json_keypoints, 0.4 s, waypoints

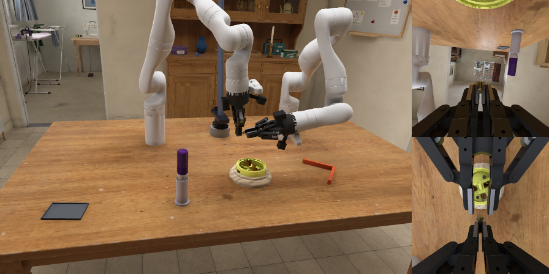R 441 -54 208, -9 14 -99, 99 -8 -10, 4. L 445 0 193, -12 -96 -25, 99 -10 -11, 20. Camera 1357 -371 578, -90 20 -39, 20 98 4
{"right": {"points": [452.2, -70.5, 326.0, 429.3, -52.7, 209.0, 453.1, -54.5, 206.5]}, "left": {"points": [459.0, 115.1, 222.9, 464.2, -2.1, 190.8, 425.1, 1.7, 195.0]}}

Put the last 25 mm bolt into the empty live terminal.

{"right": {"points": [452.2, -70.7, 326.0, 429.8, -52.9, 208.9, 452.4, -54.6, 206.5]}, "left": {"points": [458.2, 109.1, 222.9, 463.2, -8.1, 190.8, 424.1, -4.2, 194.9]}}
